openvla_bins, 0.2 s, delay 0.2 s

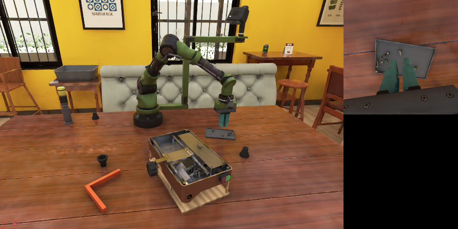R 257 49 1027, 0 92 39, -98 7 -17, 13. Camera 535, 1 -91 -42

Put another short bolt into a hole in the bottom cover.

129 142 127 114 130 127 36
